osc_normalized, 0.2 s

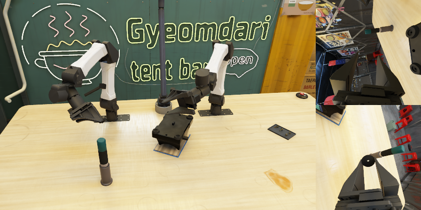R 363 -317 188, 60 52 -61, 74 -7 67, 33. L 377 -44 240, 52 -83 -18, 17 31 -94, 52. Camera 1266 -185 761, -86 10 -49, 12 99 1

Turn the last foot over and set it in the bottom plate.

[-0.008, 0.195, 0.141, 0.298, 0.022, 0.028, 0.21, -0.017, -0.089, -0.027, -0.229, 0.015, -0.131, -0.38]
